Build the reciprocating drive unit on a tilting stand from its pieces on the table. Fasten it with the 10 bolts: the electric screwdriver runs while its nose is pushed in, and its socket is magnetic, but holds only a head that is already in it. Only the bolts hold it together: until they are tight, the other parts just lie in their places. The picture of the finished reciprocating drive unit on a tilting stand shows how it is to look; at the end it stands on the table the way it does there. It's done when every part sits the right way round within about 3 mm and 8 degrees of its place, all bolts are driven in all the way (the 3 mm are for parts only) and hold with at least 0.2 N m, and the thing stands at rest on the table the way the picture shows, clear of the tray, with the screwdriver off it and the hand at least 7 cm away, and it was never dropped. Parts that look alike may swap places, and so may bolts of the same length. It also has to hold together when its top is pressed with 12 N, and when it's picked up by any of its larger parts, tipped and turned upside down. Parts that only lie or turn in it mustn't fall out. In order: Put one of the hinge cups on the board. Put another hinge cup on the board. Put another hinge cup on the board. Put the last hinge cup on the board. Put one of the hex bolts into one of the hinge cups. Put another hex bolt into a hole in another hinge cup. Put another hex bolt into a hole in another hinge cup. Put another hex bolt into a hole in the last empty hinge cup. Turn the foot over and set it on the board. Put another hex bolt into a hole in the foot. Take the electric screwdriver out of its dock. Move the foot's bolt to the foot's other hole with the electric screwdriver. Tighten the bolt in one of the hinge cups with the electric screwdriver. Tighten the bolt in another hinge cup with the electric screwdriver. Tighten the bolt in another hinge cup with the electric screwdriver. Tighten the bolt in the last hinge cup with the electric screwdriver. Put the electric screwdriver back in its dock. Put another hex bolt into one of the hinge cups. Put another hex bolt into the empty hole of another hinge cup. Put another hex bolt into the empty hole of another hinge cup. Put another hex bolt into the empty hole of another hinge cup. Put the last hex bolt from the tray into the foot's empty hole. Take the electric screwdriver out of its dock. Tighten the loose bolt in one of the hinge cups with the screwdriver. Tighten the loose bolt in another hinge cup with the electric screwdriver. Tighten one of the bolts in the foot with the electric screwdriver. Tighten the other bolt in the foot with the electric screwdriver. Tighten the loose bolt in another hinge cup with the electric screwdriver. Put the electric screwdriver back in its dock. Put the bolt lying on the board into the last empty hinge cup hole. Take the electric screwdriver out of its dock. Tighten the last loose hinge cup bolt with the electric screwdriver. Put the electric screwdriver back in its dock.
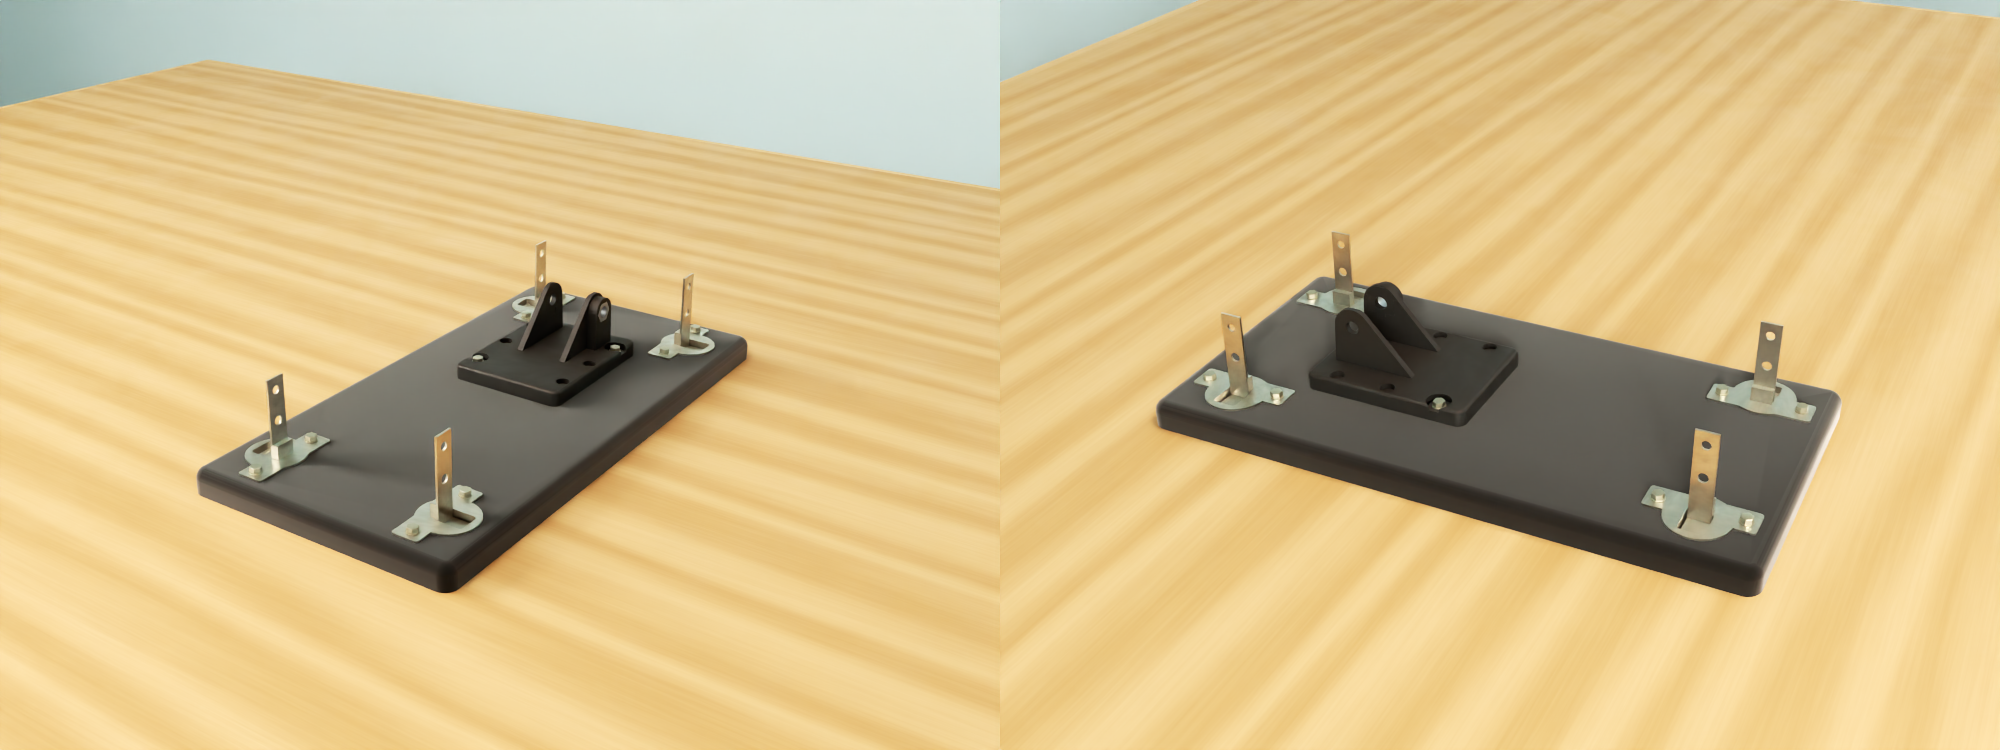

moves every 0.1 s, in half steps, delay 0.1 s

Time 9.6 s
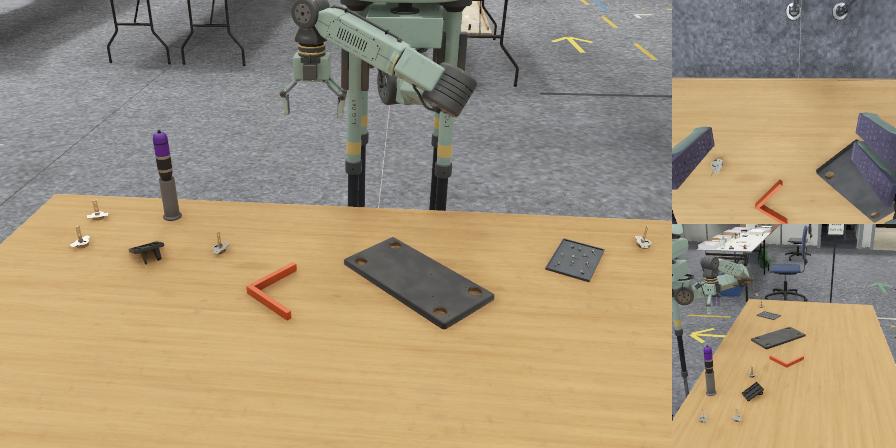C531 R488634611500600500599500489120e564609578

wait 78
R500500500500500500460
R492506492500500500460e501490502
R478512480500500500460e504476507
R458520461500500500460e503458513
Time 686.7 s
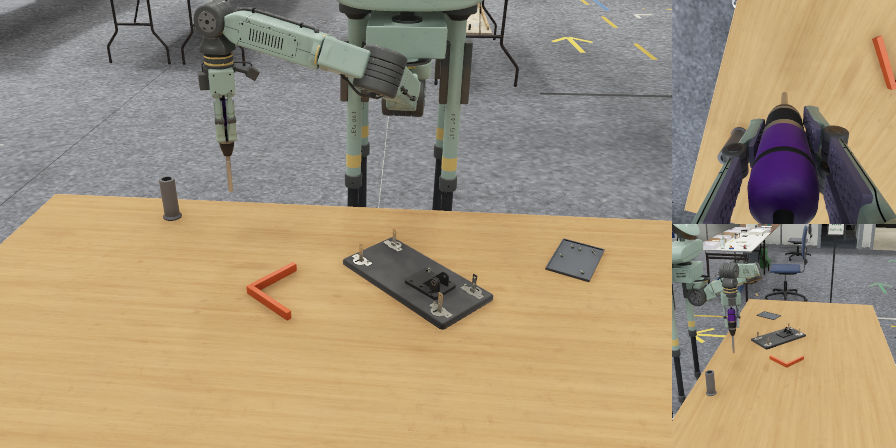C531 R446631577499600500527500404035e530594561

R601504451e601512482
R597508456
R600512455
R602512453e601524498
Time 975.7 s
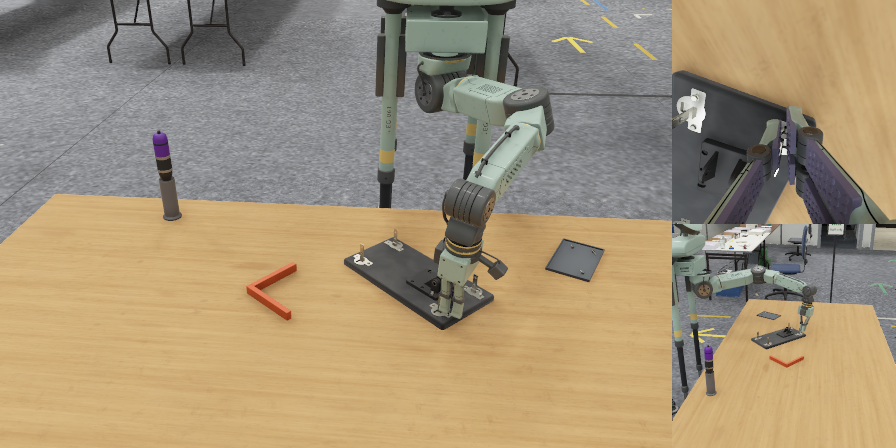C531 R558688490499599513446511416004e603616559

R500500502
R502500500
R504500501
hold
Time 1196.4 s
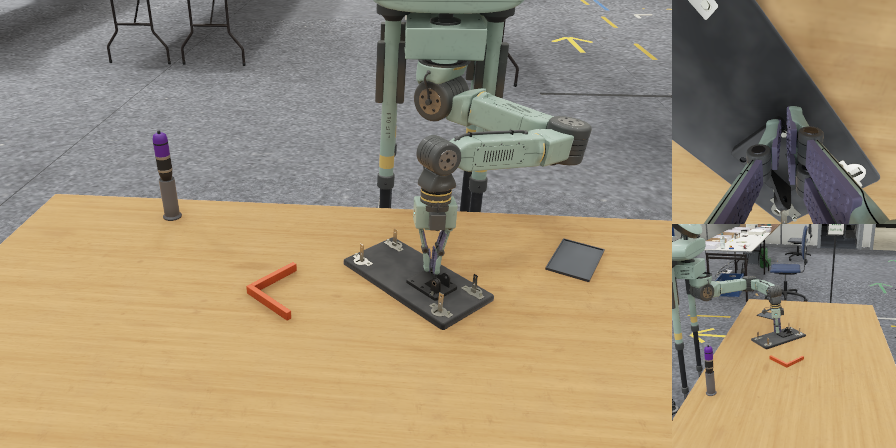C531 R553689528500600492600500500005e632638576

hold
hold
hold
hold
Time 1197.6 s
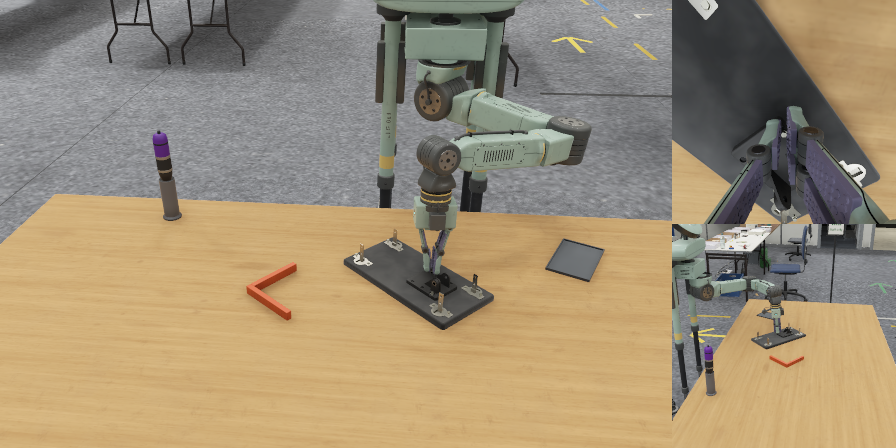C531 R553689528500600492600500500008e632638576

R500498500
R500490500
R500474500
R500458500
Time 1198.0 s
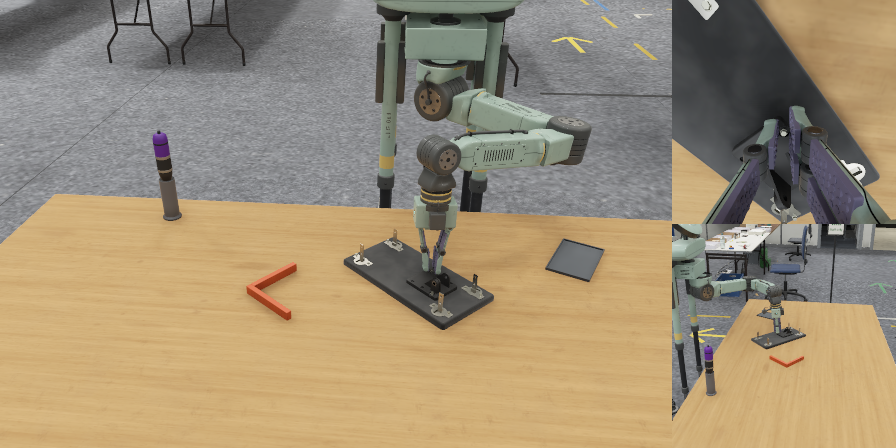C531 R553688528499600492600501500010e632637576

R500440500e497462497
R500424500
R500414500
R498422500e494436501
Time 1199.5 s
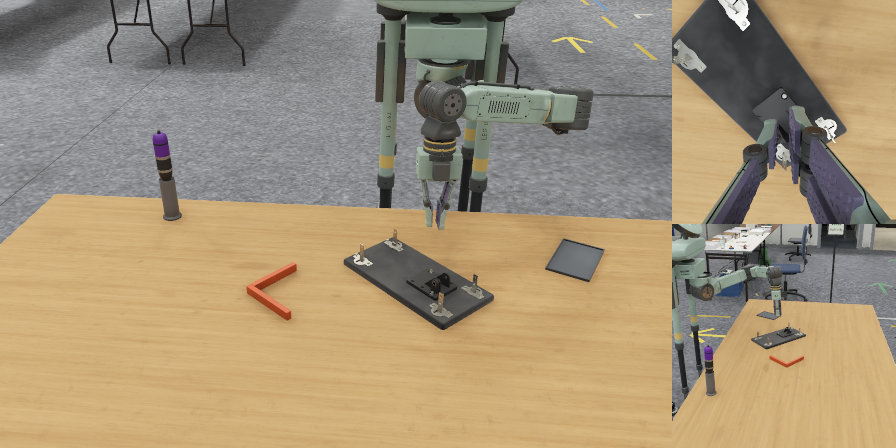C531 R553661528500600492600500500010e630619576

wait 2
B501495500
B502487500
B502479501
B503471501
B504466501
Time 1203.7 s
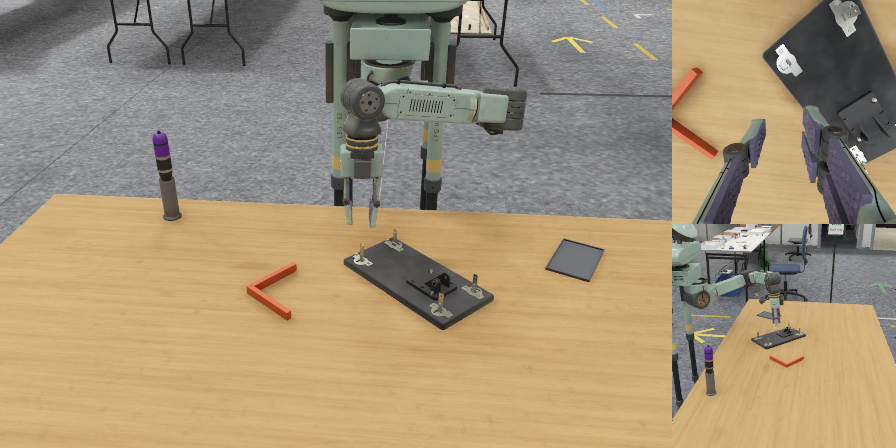C531 R511659532500600492600501501044e590617572

R409474552
R408474556502500499500
R408476556
R404478557504500501500e423470469
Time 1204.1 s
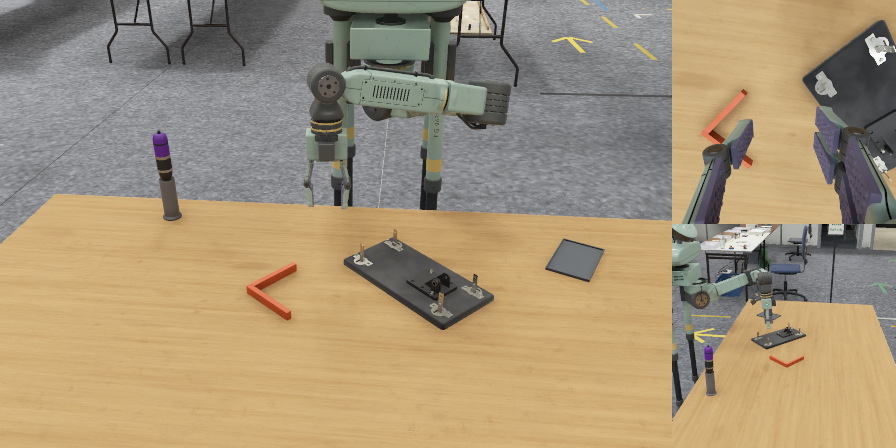C531 R490653544500600493600500501058e576611565

R402480556
R402478554
R402474554502502500500
R405470551e409468486
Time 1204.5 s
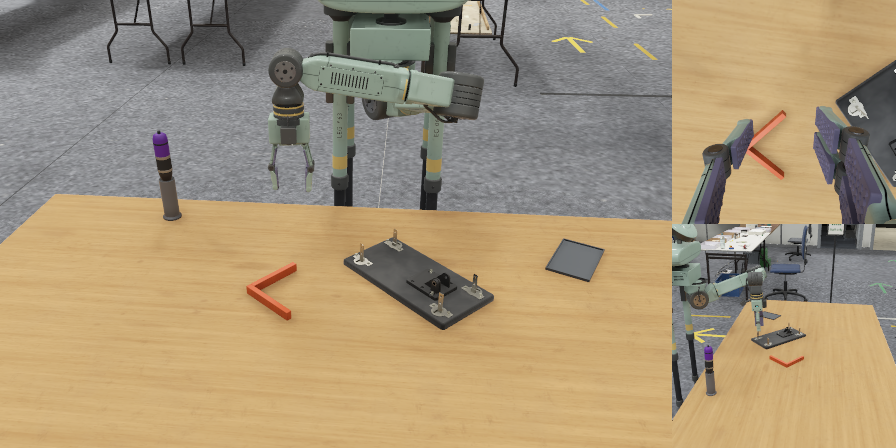C531 R473649554500600495600500501058e559605559

R405470553
R407474551501500502500
R407478553503500503500e407478502
R409478554
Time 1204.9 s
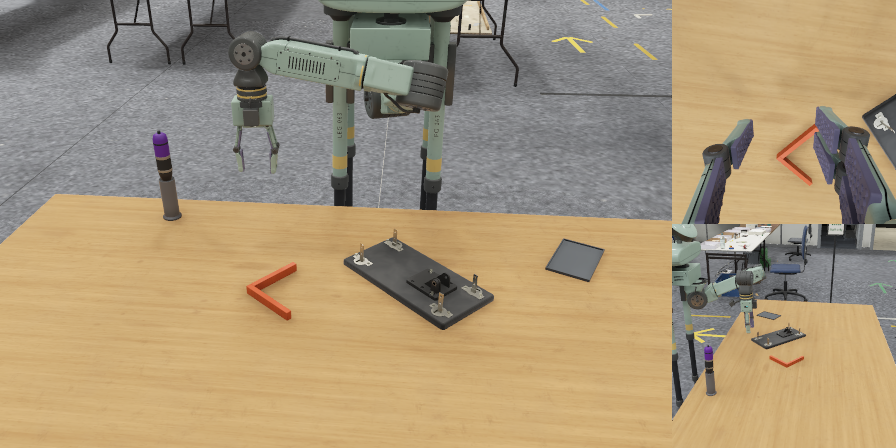C531 R453643565500600496600500500058e539599559

R409474554502500500500
R407472553
R408474549502500500500e406482522
R409474550
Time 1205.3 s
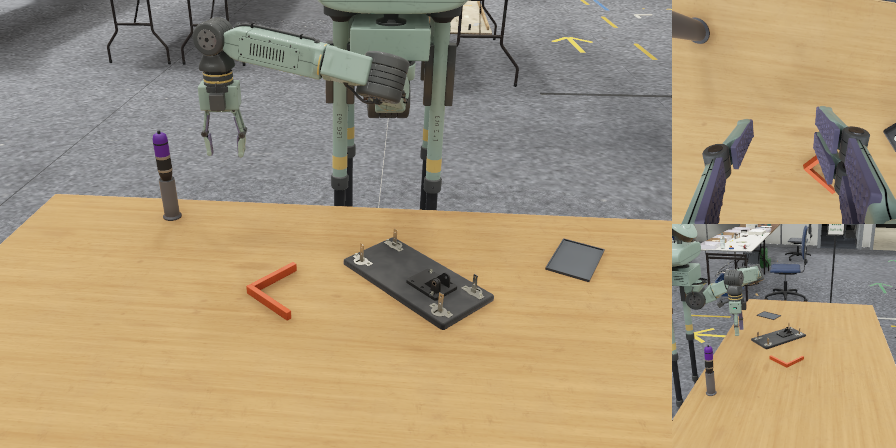C531 R432637578501600498600499500058e518595562

R409472552501500502500
R408474556
R408478558501500502500e406490547
R408480556
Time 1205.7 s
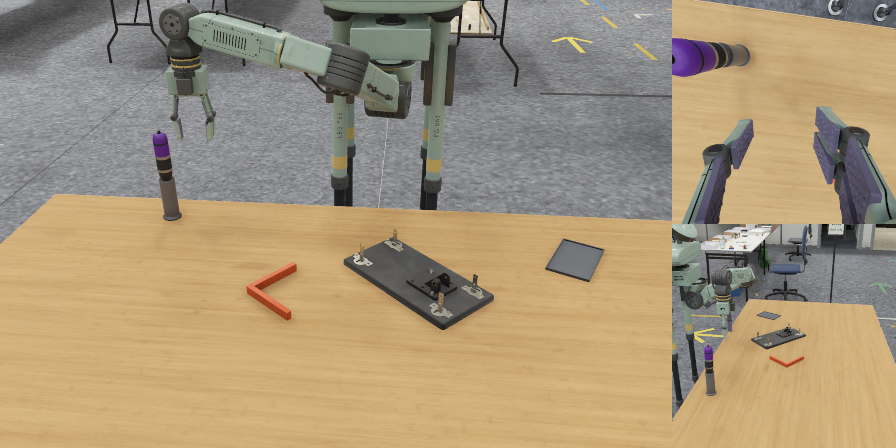C531 R413632589500600499600500500058e499593571

R404478555502502500500
R419482546
R435484538
R462490521e468494531
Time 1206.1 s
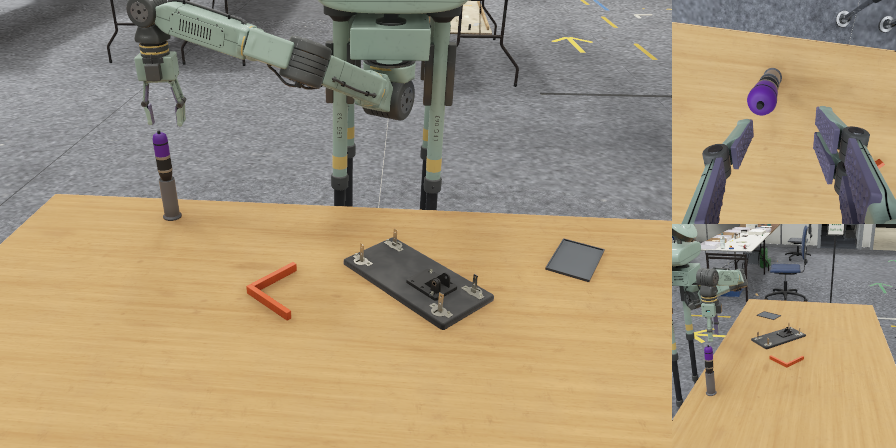C531 R397628599501600500600499499058e481593583

hold
hold
hold
R500500500
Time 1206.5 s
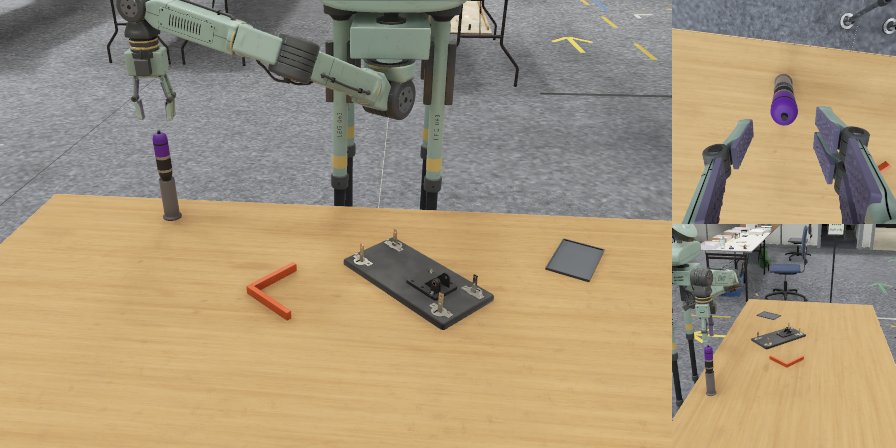C531 R395627601500600500600500499058e479592585

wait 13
R500502500
R500508500501498502500
R500518498
R503536495504500501500
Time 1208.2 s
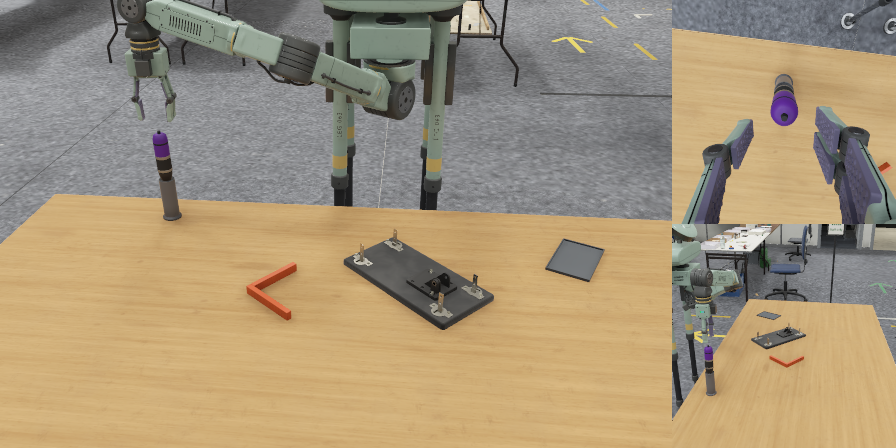C531 R395629600499600501600501500058e480593583

R503552495
R501568494502500500500
R499576498e507528479
R496578501
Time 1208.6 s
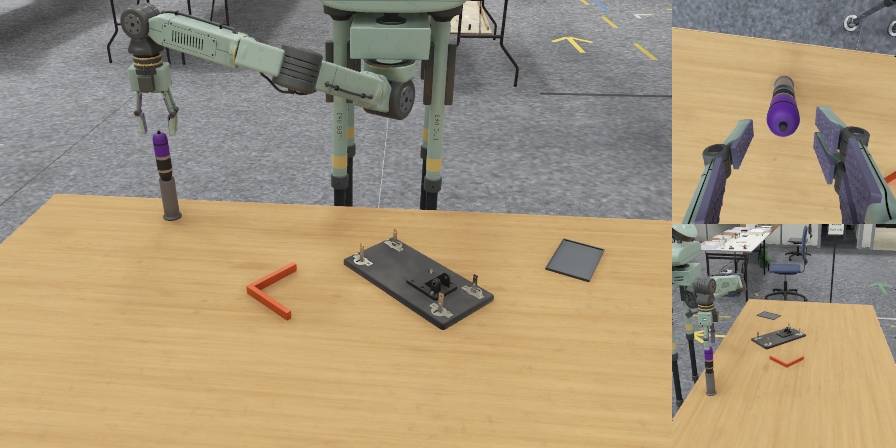C531 R395640600499600502600501500058e482599578

R498574501
R500562502
R500546502
R500528502
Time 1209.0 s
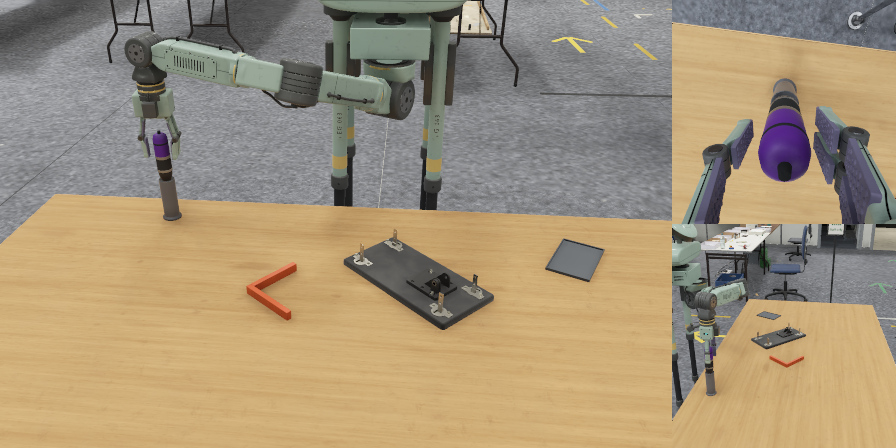C531 R395655600499600502600501500058e482605576

R500514500
hold
hold
hold
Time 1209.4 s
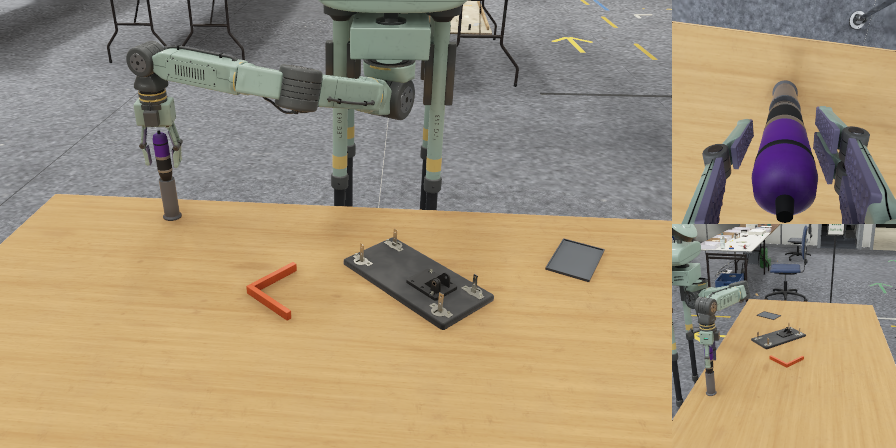C531 R395657600499600502600501500058e482606575

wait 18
R501502502
R501506502
R501508502502500500500
R501510502
R501508502502500500500e502498500
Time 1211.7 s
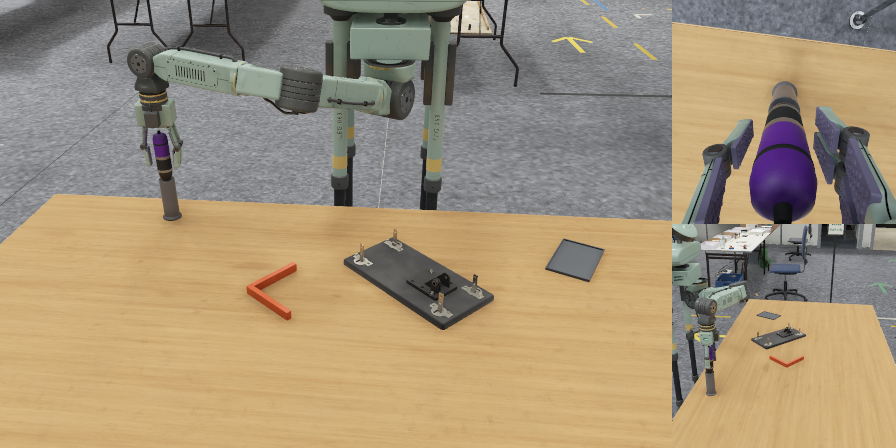C531 R395658600499600503600501500058e482607575

hold
R500500500
hold
R500502502500500500462
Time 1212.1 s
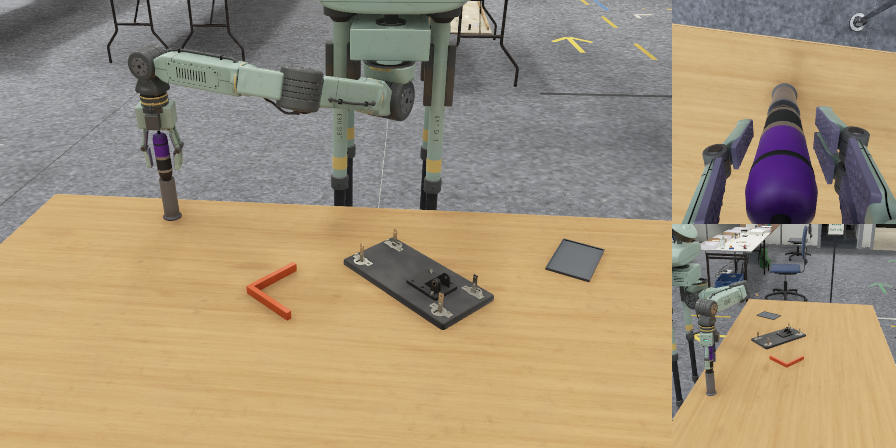C531 R395659601499600503600501500058e482606575

hold
R500500500
hold
hold
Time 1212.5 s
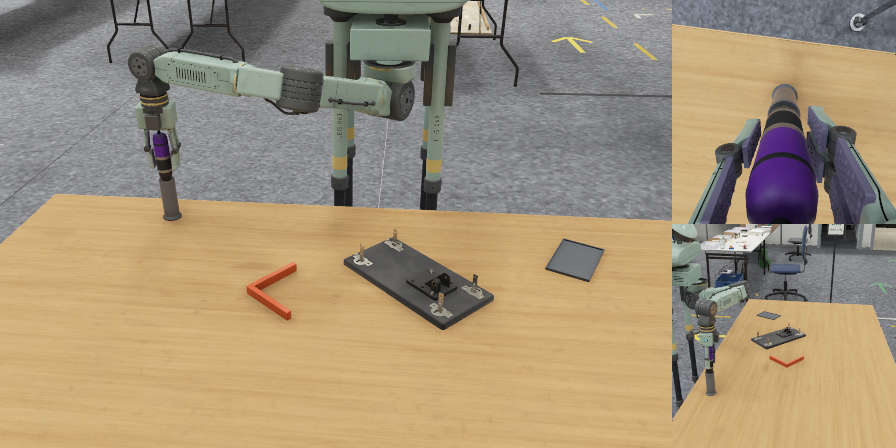C531 R395659601499600503600501500036e482606575

hold
hold
hold
hold
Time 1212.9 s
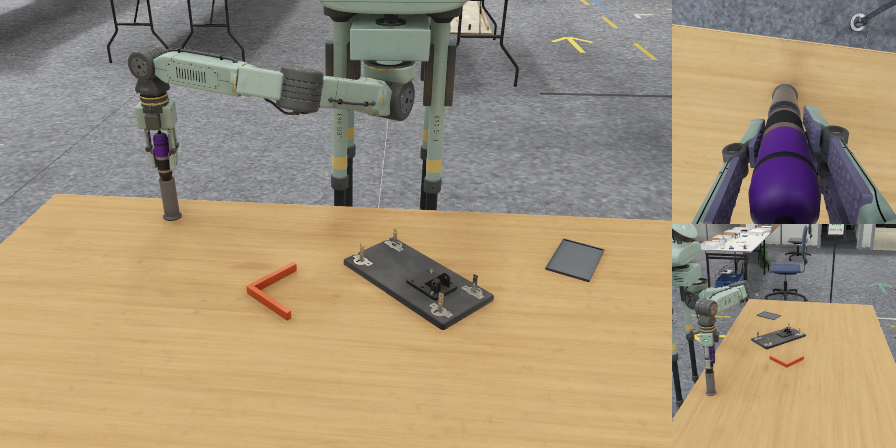C531 R395659601499600503600501500035e482606575

hold
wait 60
R500496500
R500492500
R500480500
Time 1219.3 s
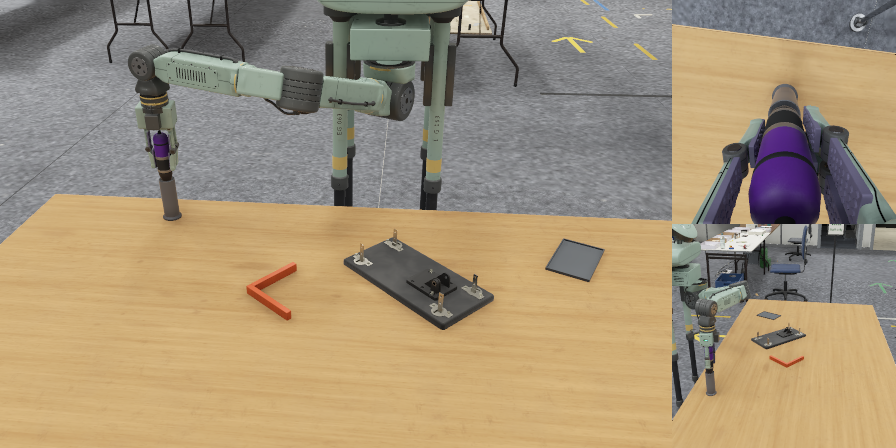C531 R395659601499600503600501500035e482606575

R500464500
R498444501
R500430502498500500500
R501420502e497460522
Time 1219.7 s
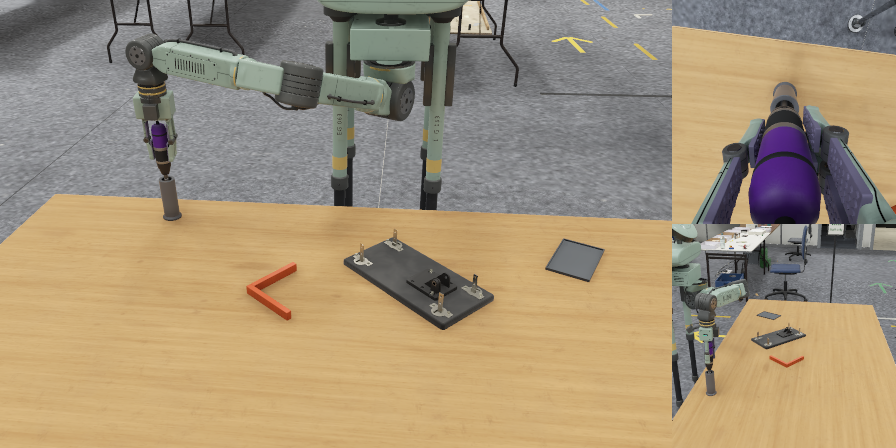C531 R395647601499600503600501500035e482603577

R504418501
R504420499498500500500
R509424496496500499500
R528444488e520468503
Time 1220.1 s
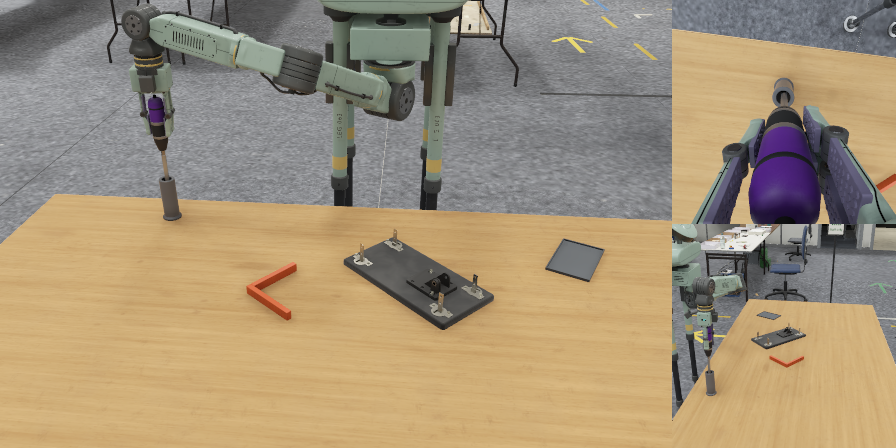C531 R396631600499600501600501500035e481595581

R553466476
R577490463
R589502456e588494445
R598510454500500498500
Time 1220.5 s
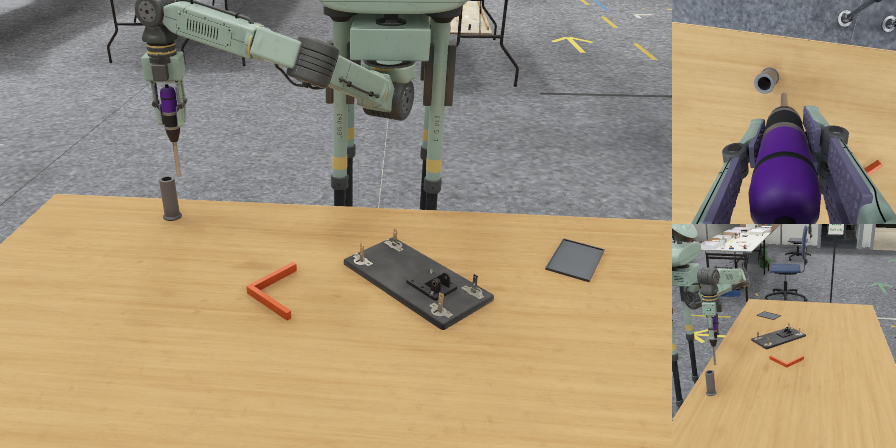C531 R412630593499600500600501500035e495592574

R600512455
R602514453e601504457
R603514449
R603512449
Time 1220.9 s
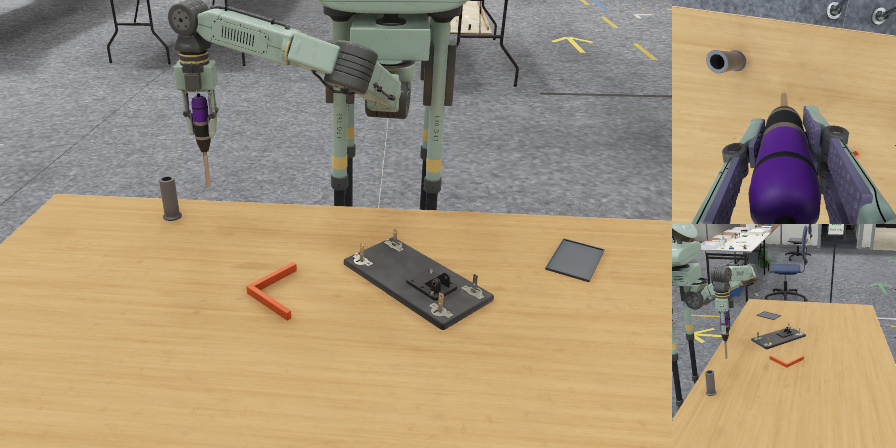C531 R430632584499600500600501500035e515593564

R604510454e607512477
R608510453
R610510453
R611512451e611522494
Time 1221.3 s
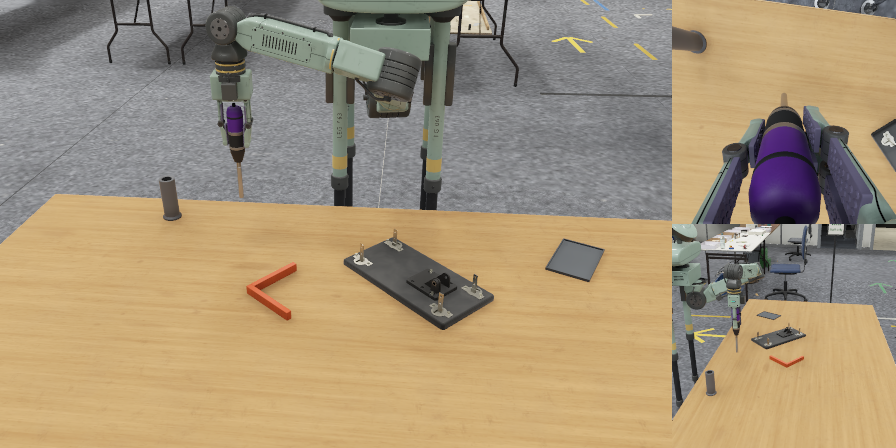C531 R454635573499600500600501500035e538596560

R607512450
R602510453
R598508454
R600510455e594526519
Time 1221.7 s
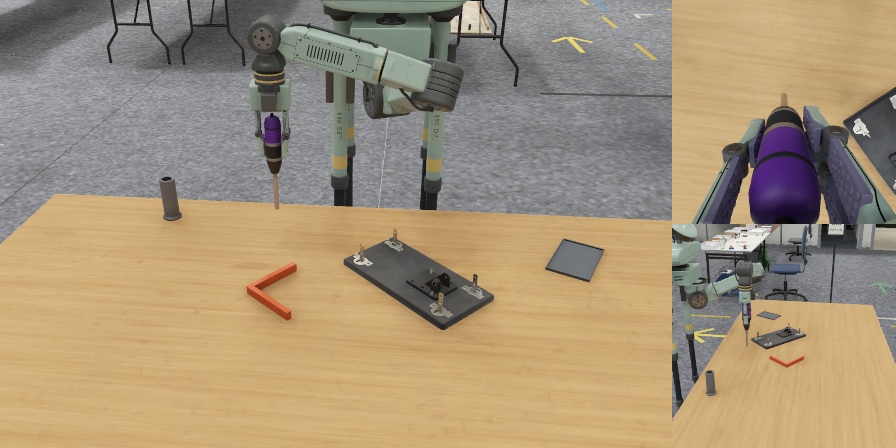C531 R474637563499600500600501500035e559602560

R604510455e600506537
R604510455e598496547
R598506454
R595506449e577498546
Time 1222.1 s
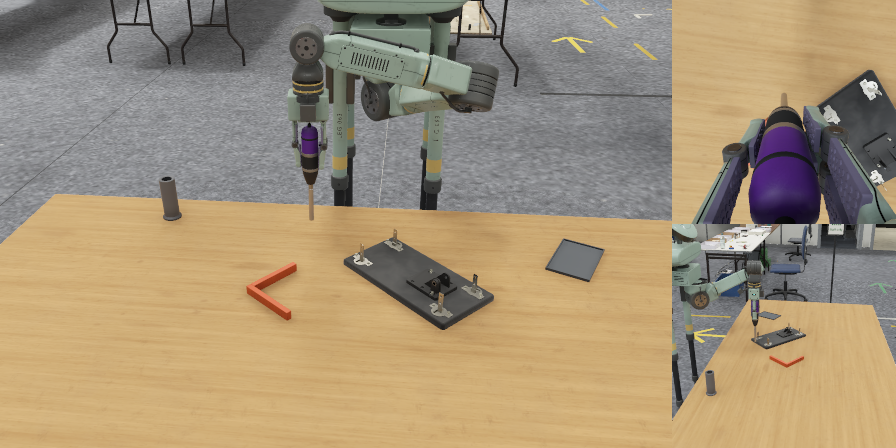C531 R493639555499600500600501500035e578604568

R593506447e572490551
R588510452
R571518464
R545530476
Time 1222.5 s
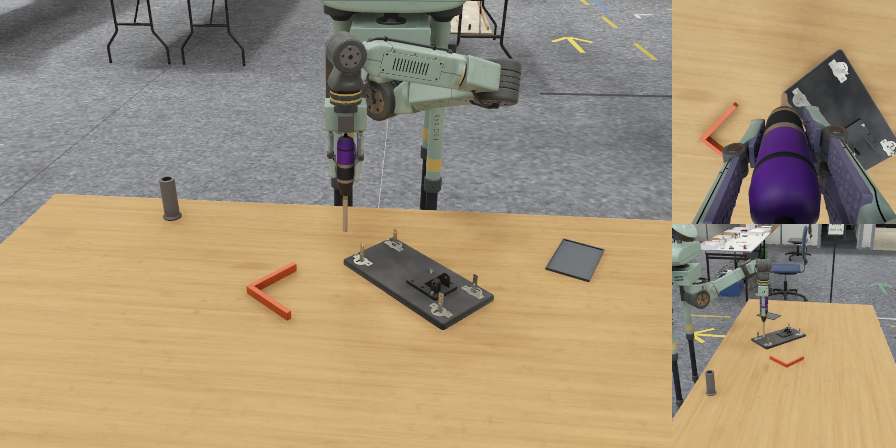C531 R511643544499600501600501500035e591606576

R523540489e520522509
R509538498
R502528500
R500516500
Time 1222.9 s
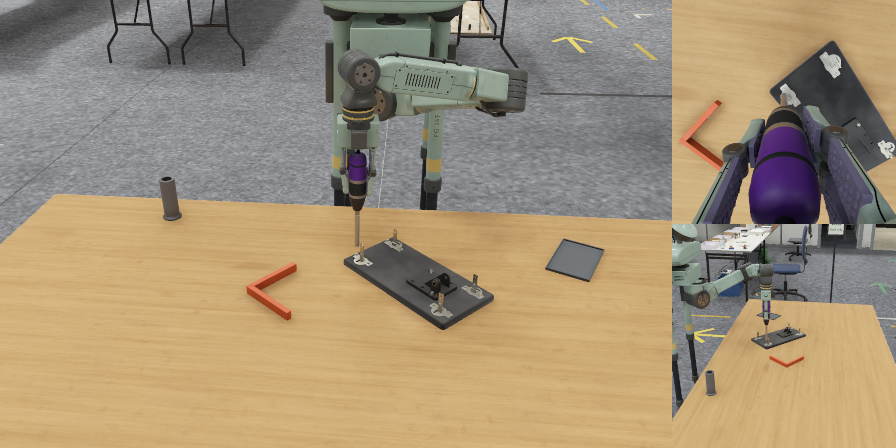C531 R513650544500600500600500500035e594610577

R498506501
R498500501
hold
hold
hold
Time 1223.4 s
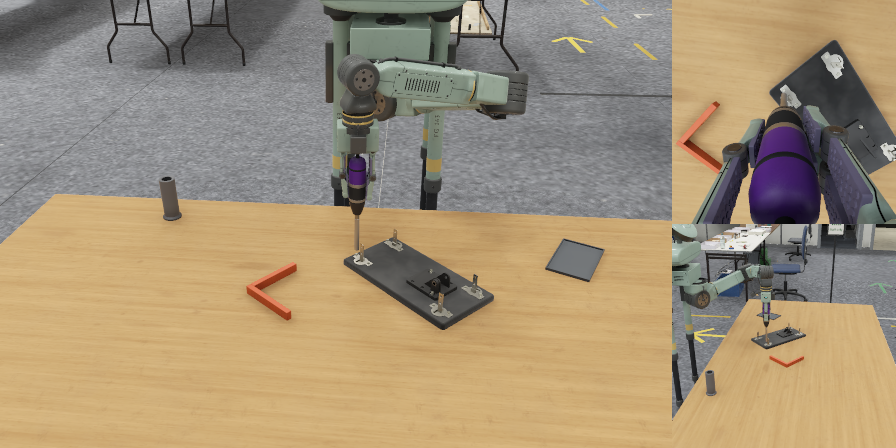C531 R513651544500600500600500500035e594611577

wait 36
R501502504
R501506511
R503508511
R502506509
R501506504
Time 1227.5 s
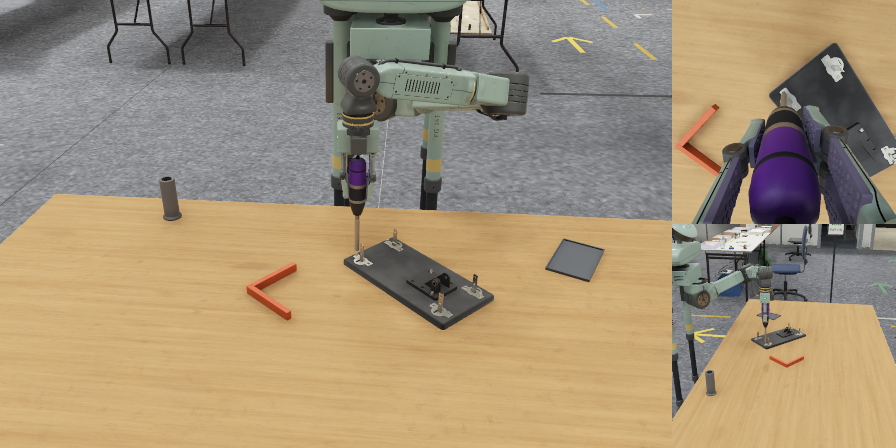C531 R513653546500600500600500500035e595612577

R500506502
R500504500
R500502500
hold
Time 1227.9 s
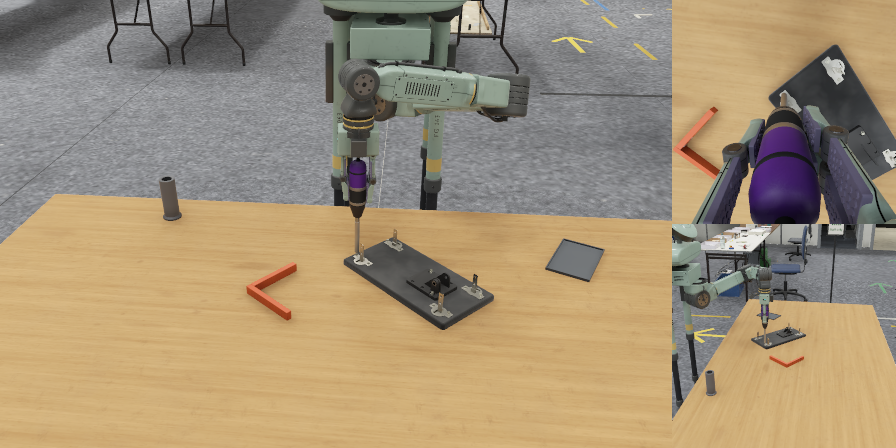C531 R513654546500600500600500500035e596612577

hold
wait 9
R500498498
hold
R500500500
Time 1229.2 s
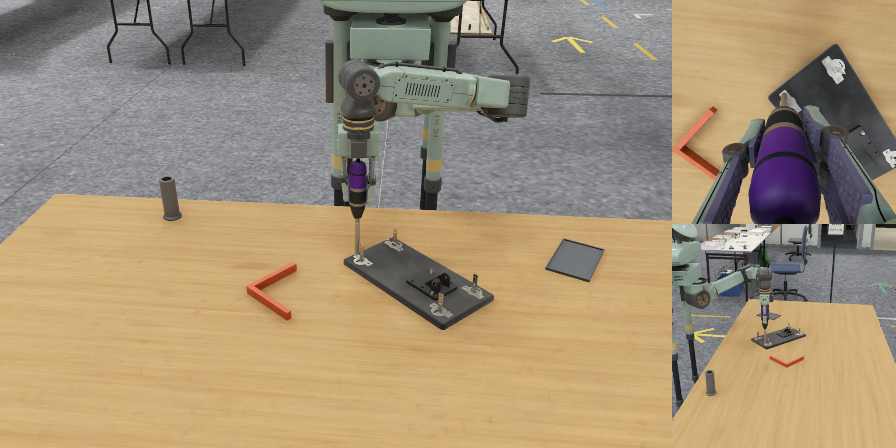C531 R513654545500600500600500500035e596612577

R498502500
R498504500
R500504500
R502506500
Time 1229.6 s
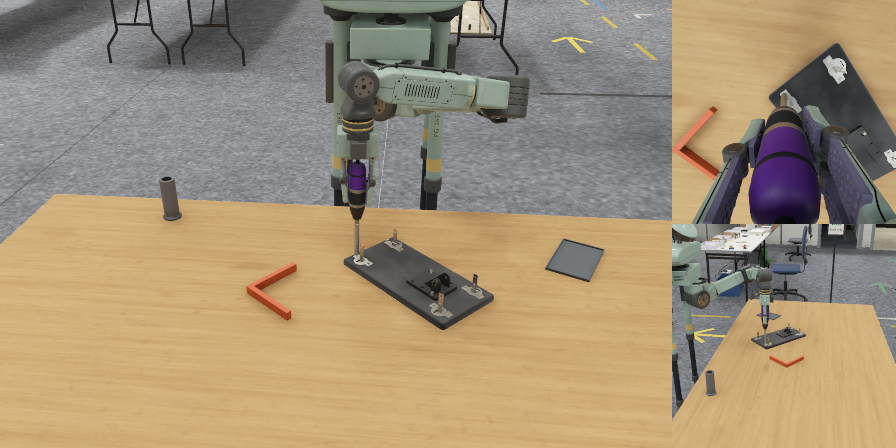C531 R513655545500600500600500500035e595613577

R502510500
R502510500
R501510502
hold
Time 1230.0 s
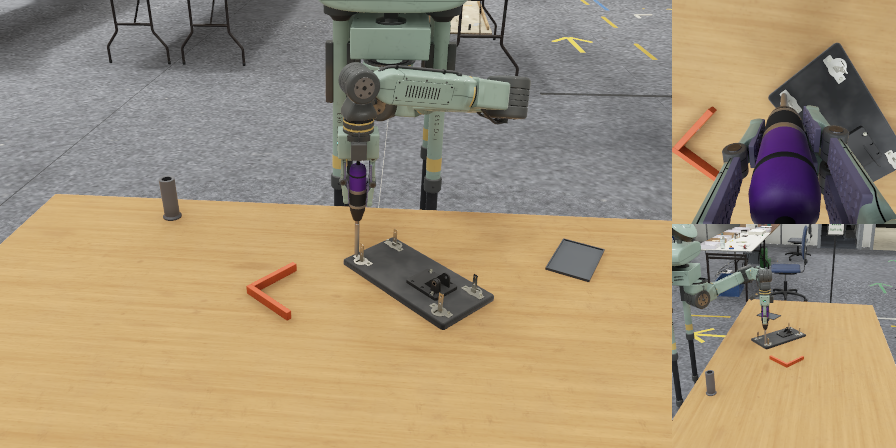C531 R513656546499600500600501500035e596613577

hold
hold
hold
hold
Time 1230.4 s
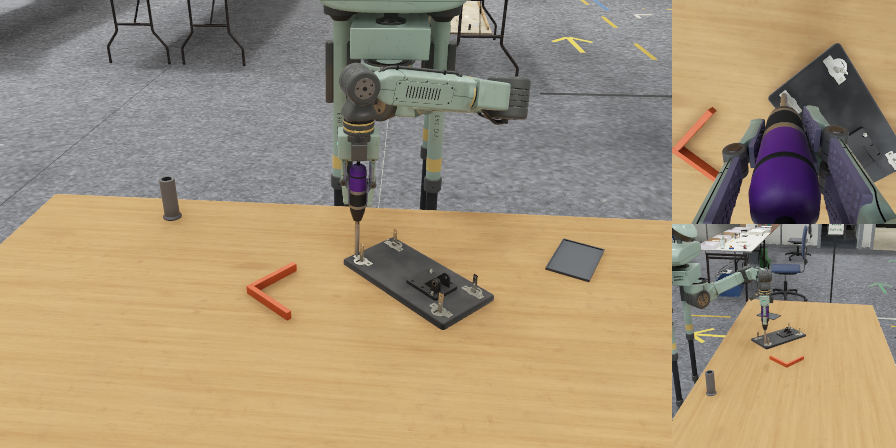C531 R513656546499600500600501500035e596614577

R500504500
R500502500
R502498499
R502498500
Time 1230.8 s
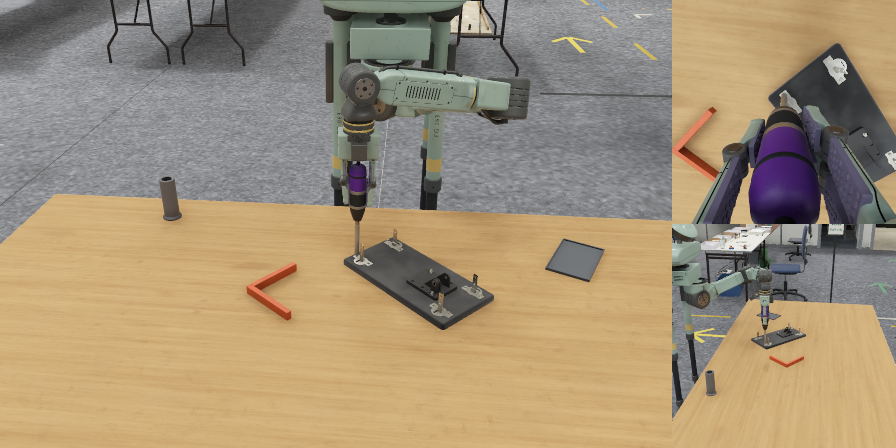C531 R513656545499600500600501500035e596613577

hold
hold
hold
hold
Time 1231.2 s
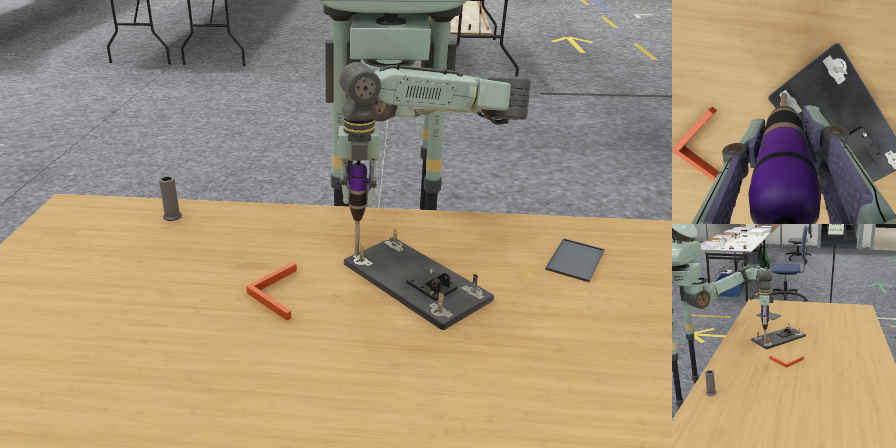C531 R513656545499600500600501500035e596614577

hold
hold
hold
hold
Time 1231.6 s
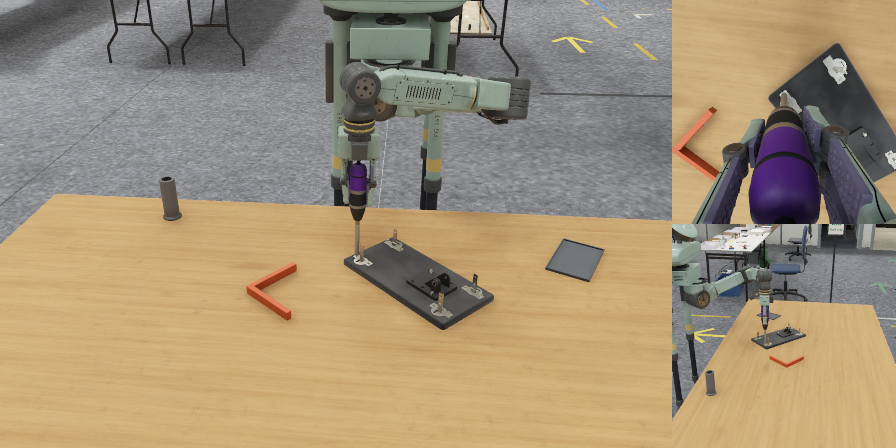C531 R513656545499600500600501500035e596614577

hold
hold
hold
hold
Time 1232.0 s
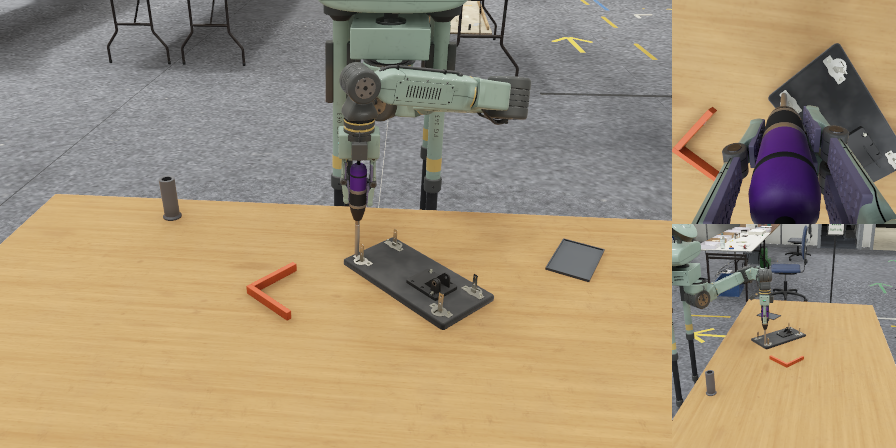C531 R513656545499600500600501500035e596614577

R500504502
R500510502
R500512502e500498502
R502512500
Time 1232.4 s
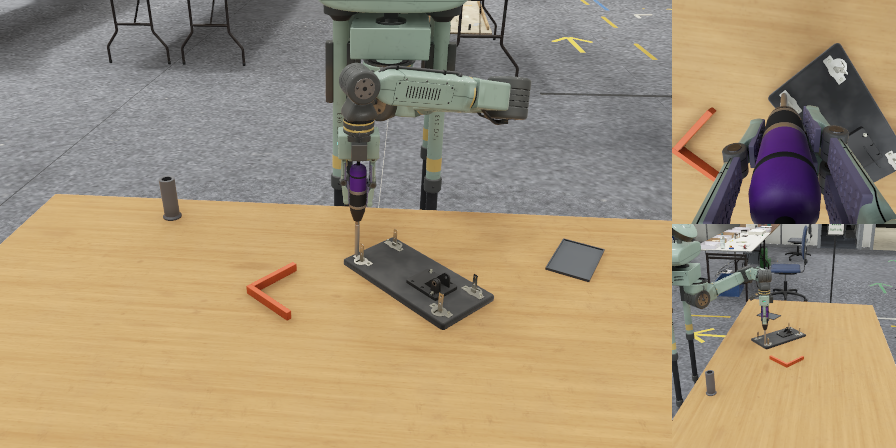C531 R513656546499600500600501500035e596613578

hold
R500498500500500500500
hold
hold
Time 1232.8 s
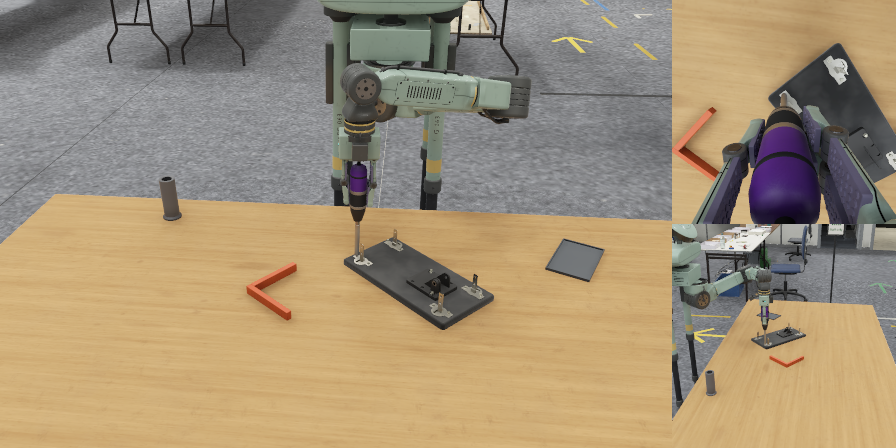C531 R513656546499600499600501500035e597613578

hold
hold
hold
hold
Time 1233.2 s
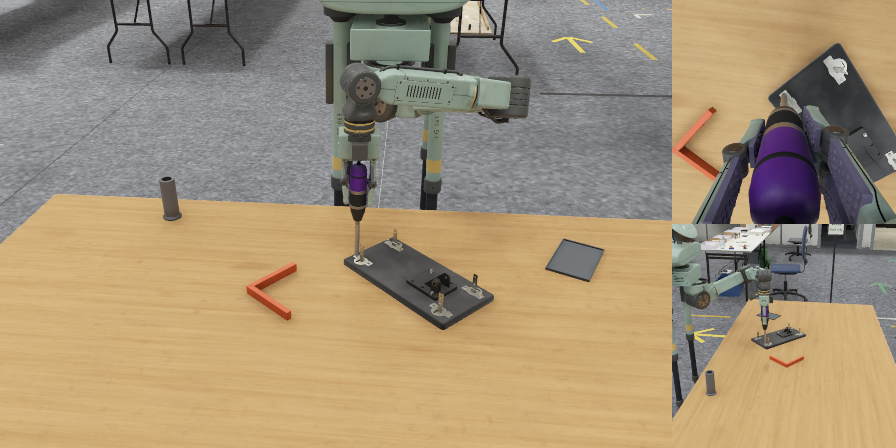C531 R513656546499600499600501500035e596613578

hold
hold
hold
hold
